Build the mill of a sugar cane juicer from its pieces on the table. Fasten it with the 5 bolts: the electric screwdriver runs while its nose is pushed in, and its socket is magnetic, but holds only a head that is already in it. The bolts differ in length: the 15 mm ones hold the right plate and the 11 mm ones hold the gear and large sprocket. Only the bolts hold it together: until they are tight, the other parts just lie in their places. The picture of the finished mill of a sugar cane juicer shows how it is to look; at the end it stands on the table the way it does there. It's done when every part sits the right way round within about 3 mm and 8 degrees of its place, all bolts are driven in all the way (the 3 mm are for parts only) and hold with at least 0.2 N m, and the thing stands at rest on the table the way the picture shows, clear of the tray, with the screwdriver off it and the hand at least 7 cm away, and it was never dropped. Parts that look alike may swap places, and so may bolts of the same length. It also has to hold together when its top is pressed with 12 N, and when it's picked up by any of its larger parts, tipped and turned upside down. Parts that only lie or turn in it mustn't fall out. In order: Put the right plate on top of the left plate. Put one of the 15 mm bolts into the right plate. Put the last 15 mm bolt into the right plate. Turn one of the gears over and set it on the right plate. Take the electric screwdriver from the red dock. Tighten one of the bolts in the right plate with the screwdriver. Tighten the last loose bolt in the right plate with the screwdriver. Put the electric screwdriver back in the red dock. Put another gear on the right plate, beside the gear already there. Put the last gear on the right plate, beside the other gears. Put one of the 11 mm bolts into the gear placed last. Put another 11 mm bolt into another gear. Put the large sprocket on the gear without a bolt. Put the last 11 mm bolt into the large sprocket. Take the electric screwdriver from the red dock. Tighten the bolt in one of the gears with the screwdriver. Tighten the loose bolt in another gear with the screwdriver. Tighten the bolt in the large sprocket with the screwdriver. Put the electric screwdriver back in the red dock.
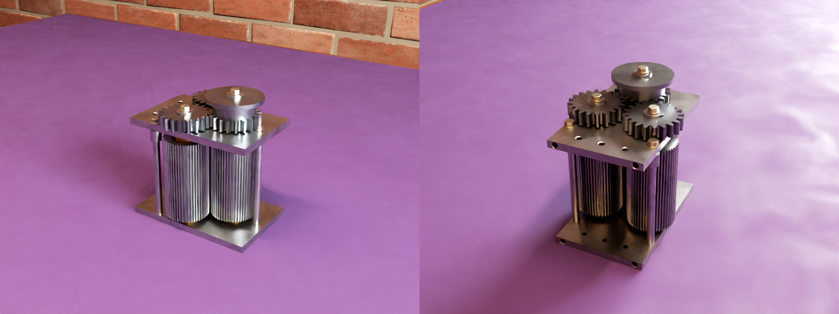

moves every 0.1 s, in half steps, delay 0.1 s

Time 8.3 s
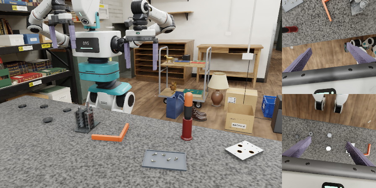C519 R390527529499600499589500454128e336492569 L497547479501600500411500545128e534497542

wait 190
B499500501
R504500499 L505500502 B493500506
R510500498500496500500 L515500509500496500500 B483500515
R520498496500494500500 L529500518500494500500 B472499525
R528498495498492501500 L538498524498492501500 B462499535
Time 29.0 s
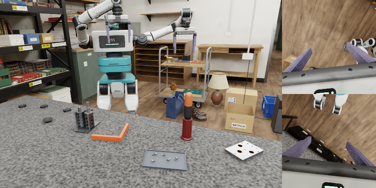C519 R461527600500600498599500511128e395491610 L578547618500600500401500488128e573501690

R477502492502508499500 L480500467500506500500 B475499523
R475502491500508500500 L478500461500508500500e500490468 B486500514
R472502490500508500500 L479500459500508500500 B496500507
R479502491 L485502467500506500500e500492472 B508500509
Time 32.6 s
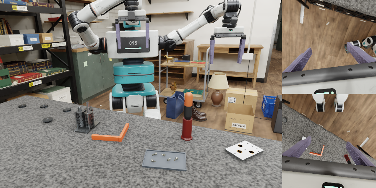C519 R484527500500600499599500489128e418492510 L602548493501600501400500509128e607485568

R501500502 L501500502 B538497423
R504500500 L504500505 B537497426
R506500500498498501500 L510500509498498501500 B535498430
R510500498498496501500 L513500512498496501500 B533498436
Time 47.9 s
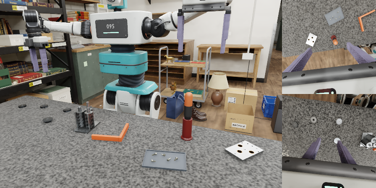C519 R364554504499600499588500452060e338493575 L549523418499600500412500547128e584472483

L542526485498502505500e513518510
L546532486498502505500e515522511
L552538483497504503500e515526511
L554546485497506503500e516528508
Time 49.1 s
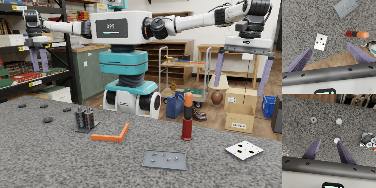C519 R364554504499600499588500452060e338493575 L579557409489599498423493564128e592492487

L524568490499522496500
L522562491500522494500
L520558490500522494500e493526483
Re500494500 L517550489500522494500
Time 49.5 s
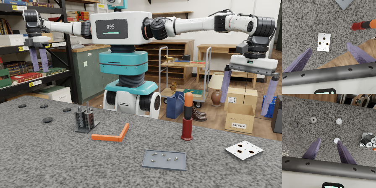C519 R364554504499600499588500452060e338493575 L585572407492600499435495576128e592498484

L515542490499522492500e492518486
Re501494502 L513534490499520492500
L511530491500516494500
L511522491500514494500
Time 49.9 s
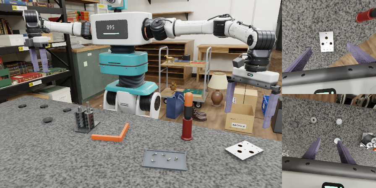C519 R364554504499600498588500452060e339493575 L587581404496600500448498586128e590502480

L508518493500512494500
L506510493499508496500
L505506496499506498500e499496496
hold
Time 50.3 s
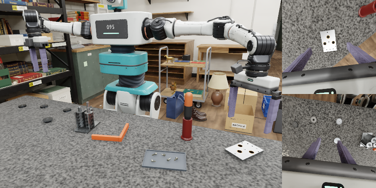C519 R364554504499600499588500452060e339492575 L589584403500600500455500589128e589504478

hold
hold
hold
hold
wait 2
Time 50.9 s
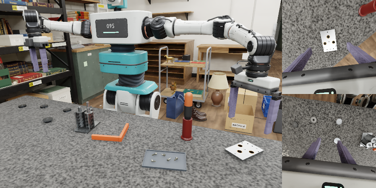C519 R364554504499600499588500452060e339492575 L589584403500600500456500590128e588504478

L500512500499500498489
L500532500
L499548498500500500478
L499554498
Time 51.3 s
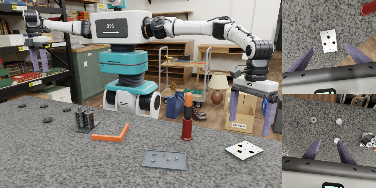C519 R364554504499600499588500452060e339492575 L589589403501600499456501590107e588504478

L499548498
L498538501
L498526501
hold
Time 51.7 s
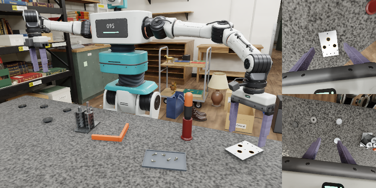C519 R364554504499600499588500452060e339492575 L589598403500600500456500590106e587508476

L500502500500500500503
hold
hold
hold
L500500500500500500495
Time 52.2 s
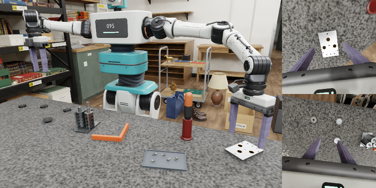C519 R364554504499600499588500452060e339492575 L589599403500600500456500590109e586509475

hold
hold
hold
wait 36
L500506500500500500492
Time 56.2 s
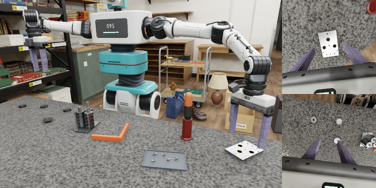C519 R364554504499600499588500452060e339492575 L589599403500600500456500590104e586509475

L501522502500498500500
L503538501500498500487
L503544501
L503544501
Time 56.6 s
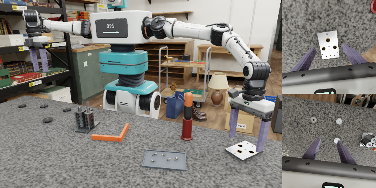C519 R364554504499600499588500452060e339492575 L589605403500600500455500589091e586511475

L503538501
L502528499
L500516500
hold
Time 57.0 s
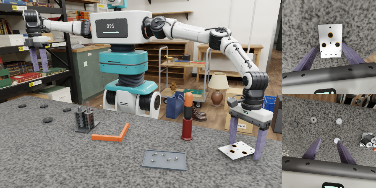C519 R364554504499600499588500452060e339492575 L589612403500600500455500589091e584515473

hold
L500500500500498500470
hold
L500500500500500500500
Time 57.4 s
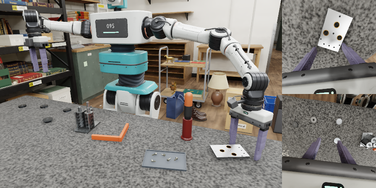C519 R364554504499600499588500452060e339492575 L590613403500600500455500589091e584515473

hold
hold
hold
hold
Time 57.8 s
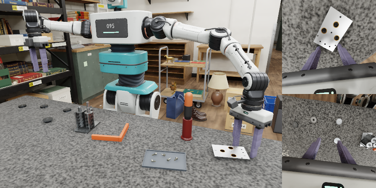C519 R364554504499600499588500452060e339492575 L590613403501600500455500589061e584515473

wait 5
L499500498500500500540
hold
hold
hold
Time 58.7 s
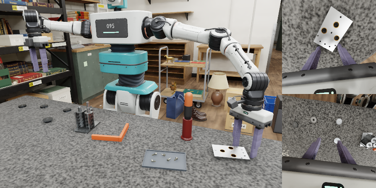C519 R364554504499600499588500452060e339492575 L590613403501600500455500589061e583515473

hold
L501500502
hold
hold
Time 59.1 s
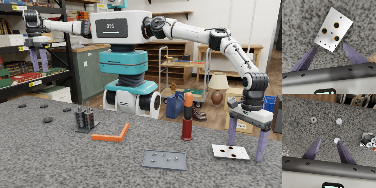C519 R364554504499600499588500452060e339492575 L589612403500600500455500589101e584515473

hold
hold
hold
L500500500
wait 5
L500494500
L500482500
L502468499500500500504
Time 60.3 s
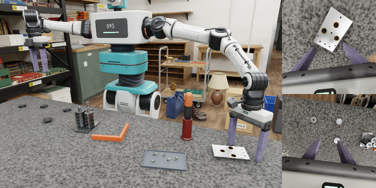C519 R364554504499600499588500452060e339492575 L589612403501600500455500589101e584515473

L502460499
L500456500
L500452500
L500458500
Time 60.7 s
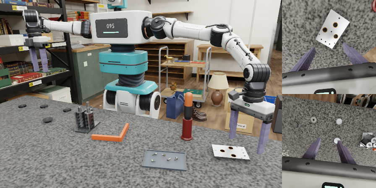C519 R364554504499600499588500452060e339492575 L590604403501600500455500589105e586511475

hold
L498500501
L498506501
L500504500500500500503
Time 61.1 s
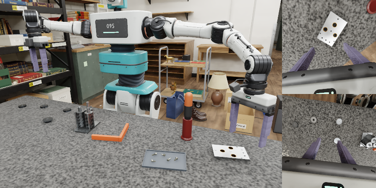C519 R364554504499600499588500452060e339492575 L590599403501600500455500589105e587509476

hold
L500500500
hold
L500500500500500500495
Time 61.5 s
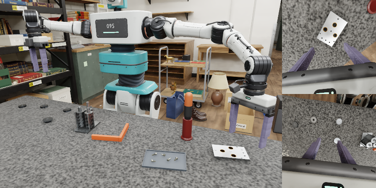C519 R364554504499600499588500452060e339492575 L590599403501600500455500589108e587509476

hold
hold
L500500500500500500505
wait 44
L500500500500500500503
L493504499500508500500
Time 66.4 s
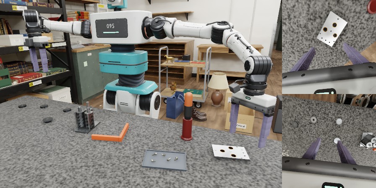C519 R364554504499600499588500452060e339492575 L590599403501600500455500589103e587509476

L484508498500520500494
L474516495500536500500
L465522493500550500486
L458524493500556500500
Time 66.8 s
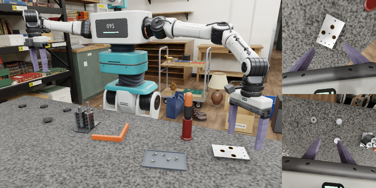C519 R364554504499600499588500452060e339492575 L586601402501600500469500595105e586510475

L456522492500556500500
L463522493500550500500
L472524494498538501500
L484528498498524501500
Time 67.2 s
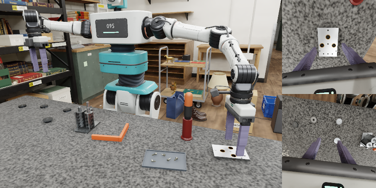C519 R364554504499600499588500452060e339492575 L577606401501600500510500599092e584514473

L493532499500510500503
L500524500
L500510500500500500469
hold
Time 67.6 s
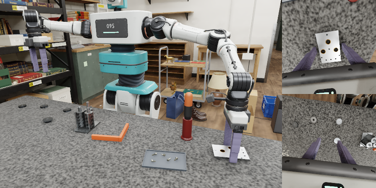C519 R364554504499600499588500452060e339492575 L575612401500600499521501598092e582517471

L500500500
hold
hold
hold
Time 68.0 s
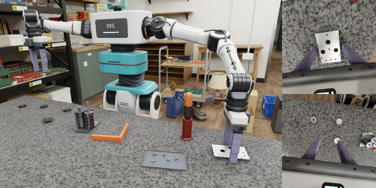C519 R364554504499600499588500452060e339492575 L575612401500600499521501598095e582517471

hold
hold
hold
hold
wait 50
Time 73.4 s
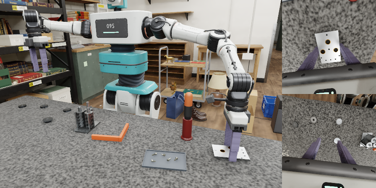C519 R364554504499600499588500452060e339492575 L575612401500600499521501598075e582517471

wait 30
R494512507500508500500 L498488501
R485528517500522500505 L496468501
R473548528499538498500 L487454499500504500500
R461566537499550498504 L473452498500508500500
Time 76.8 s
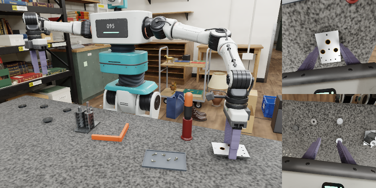C519 R362558507499600499582500442060e338493577 L574608401500600499521501598075e583516472

R456576541500558500500 L453458495500514500500
R453576543500562500506 L432462493500522500500
R451574544500562500500 L417462493501526502500
R451574544500562500503 L409458494501528502500e483504479
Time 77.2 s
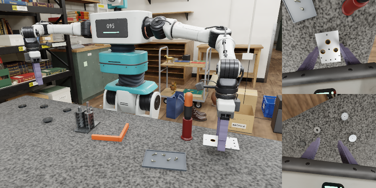C519 R352574516499600499549500413064e339499589 L562600400500600499534501594075e583514472

R453576545500562500500 L409458498500528500500
R453576545500562500500 L406464503500530500500
R454574542500562500500 L408468511500532500500
R458574541499560503500 L409470520501534502500
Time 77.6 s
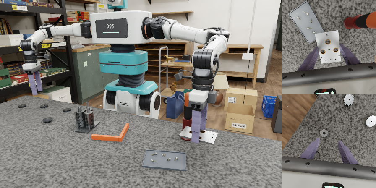C519 R342591527500600500503500400068e341503598 L541592400500600499554500584075e579516467

R464562534499550503500 L409472526501534502500
R476546525500536500505 L409476532501534502500
R486526514500520500500 L412476538500534500500
R494510507 L415476545500536500500
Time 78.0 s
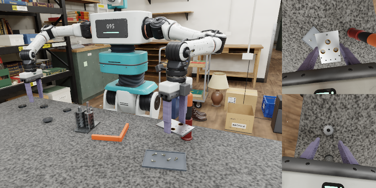C519 R336603533499600501469500405068e343505601 L522586407500600499574500567075e574518463

L415476552501536502500
R500500500500500500500 L416478553501536502500e472506479
R501500497500500500497 L418482553501536502500
L421484549501534502500
